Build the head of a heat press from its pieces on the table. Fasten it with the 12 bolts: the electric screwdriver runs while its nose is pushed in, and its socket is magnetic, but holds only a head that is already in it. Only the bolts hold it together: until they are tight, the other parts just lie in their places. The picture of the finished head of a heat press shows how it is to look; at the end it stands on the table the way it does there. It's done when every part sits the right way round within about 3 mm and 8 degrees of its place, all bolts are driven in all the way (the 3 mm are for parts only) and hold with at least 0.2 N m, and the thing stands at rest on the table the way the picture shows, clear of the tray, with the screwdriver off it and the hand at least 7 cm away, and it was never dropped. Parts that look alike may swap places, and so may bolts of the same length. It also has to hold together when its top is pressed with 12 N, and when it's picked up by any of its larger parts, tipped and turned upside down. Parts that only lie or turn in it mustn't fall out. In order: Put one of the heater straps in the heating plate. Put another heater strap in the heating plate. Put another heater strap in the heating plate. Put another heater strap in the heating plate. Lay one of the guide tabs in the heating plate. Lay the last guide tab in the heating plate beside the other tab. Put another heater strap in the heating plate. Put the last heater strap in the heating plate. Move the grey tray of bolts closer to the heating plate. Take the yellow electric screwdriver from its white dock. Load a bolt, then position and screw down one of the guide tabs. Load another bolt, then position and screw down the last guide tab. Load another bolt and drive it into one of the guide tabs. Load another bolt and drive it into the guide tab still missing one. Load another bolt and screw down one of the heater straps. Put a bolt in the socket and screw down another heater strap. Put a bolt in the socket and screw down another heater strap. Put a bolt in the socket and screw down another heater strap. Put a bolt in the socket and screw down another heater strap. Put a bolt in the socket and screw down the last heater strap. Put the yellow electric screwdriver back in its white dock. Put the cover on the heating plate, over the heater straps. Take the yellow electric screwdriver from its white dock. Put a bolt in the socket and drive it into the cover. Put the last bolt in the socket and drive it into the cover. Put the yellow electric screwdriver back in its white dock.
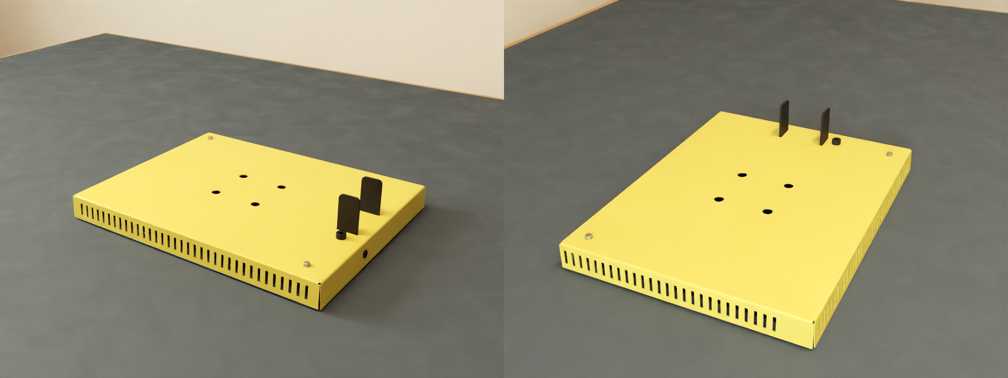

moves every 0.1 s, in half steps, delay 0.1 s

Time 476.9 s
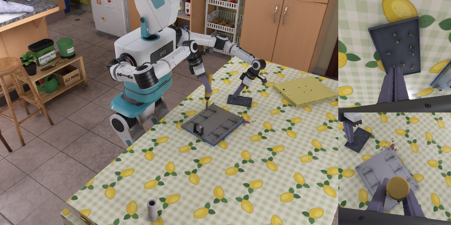C537 R548725590540592503506501400031e473668530 L597783660461590516464501407002e575714707

R514496524 L494468493494504499500
R522498534 L480464476480514500500
R527500538 L465474456464526502500
R522510529 L451484439452536500500
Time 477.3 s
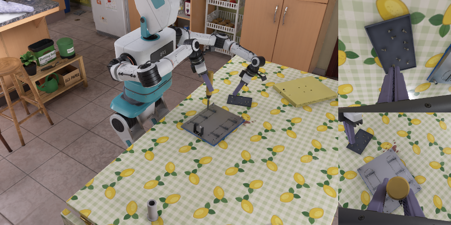C537 R551725594540592503506500400031e477667533 L595778658461592512459494409002e575712710

R510518517 L443492426444544499500e484504541
R501516507 L441494421440546493500
L440494419438546488500
L441496421437544483500
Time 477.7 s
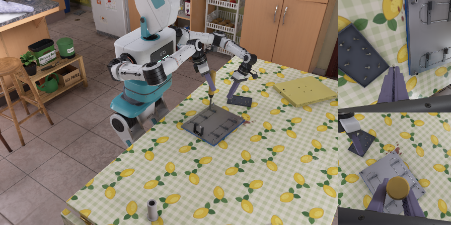C537 R554728599540592503506500400031e481668536 L583776643463592487433464435002e572713718

L440496423439544479500
L442494424442542474500
L441490426442540468500
L441488426442538463500
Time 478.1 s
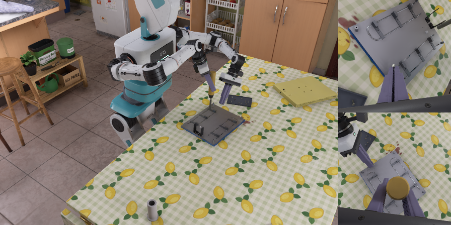C537 R554728599540592503506501400031e481668536 L570775627467585458412457481002e567717726

L443488426444536460500
L445486427449532458500e488516508
L448482429456526461500
L462480437470516474500
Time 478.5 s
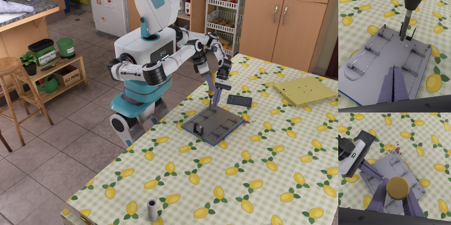C537 R554728599540592503506501400031e481668536 L557772611475571434403484520002e564720730

L477482453486508487500
L491488472
L498496490498500499500
hold
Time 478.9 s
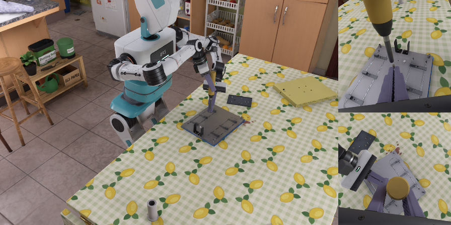C537 R554728599540592503506501400031e481668536 L551768600478564426404500529002e565725725

hold
L500500500
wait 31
L501496498
L502492496
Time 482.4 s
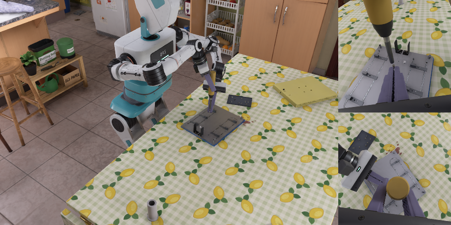C537 R554728599540592503506501400031e481668536 L551768600478563426404500529002e564725725

L501490498
L500488500
R501498498500518500500 L500486500
R499498497500542500500e515472526 L501486498
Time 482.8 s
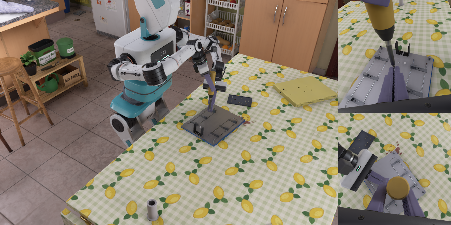C537 R554728599540592503506501400031e481668536 L551766600478563426404500529002e565724725

R497500497500556500500 L500490500
R495502496500560500500
R496504494500558500500
R495504496500558500500
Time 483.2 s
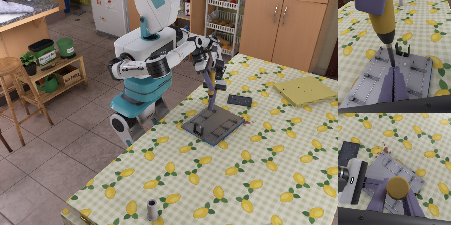C537 R554728598539591488468501405031e486662543 L551765600478564426404500529002e565723724

R495502496500560500500
R496504498500560500500
R496504498500558500500 L500496500498500499500
R495502498502558501500
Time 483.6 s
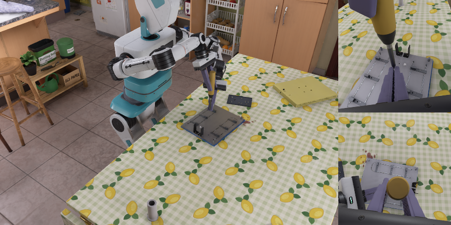C537 R553728597529591472430500429031e492659553 L551765600478564426404500529002e565723724

R495502498502560501500
R494502499500558500500
R496502500500540500500
hold
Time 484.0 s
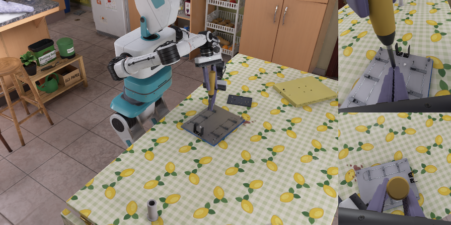C537 R552728596514591462406500466031e497659563 L551765600478564426404501529002e565723724

hold
R499502502502500501500
R499502502
hold
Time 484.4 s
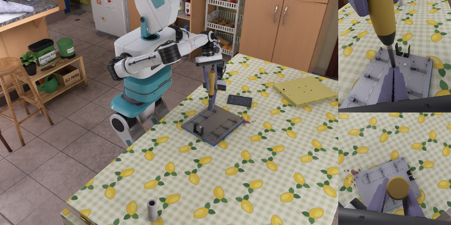C537 R552728596512592461404501473031e497659564 L551765600478564426404501529002e565723724

hold
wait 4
L501498498500500500514
L501498498500500500508
L500498500
